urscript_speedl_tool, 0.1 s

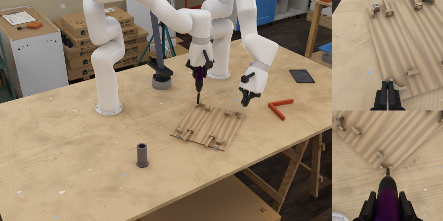R 149 794 1554, 1 100 0, -94 1 -33, 35. L 350 888 1465, -39 82 -42, -73 0 68, 2. Camera 983, 0 54 84, 100 0 0

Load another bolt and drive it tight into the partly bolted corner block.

speedl(in_tool([0.000, 0.000, 0.000, 0.00, 0.00, 0.00]), a=5) # right
rq_move(254) # right
speedl(in_tool([0.000, 0.000, 0.000, 0.00, 0.00, 0.00]), a=5) # left
rq_move(255) # left
